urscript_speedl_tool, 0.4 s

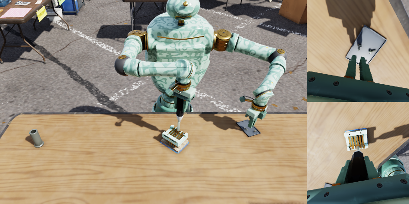R 127 716 842, -1 100 0, -81 0 58, 33. L 522 881 895, -1 100 0, 80 0 61, 10. Base. Camera 1695, 0 63 78, 100 0 0

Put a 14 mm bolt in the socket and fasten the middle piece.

speedl(in_tool([0.000, 0.001, 0.011, 0.00, 0.00, 0.00]), a=5) # right
rq_move(254) # right
speedl(in_tool([0.000, 0.000, 0.000, 0.00, 0.00, 0.00]), a=5) # left
rq_move(231) # left
set_base([0.000, 0.000, 0.000])
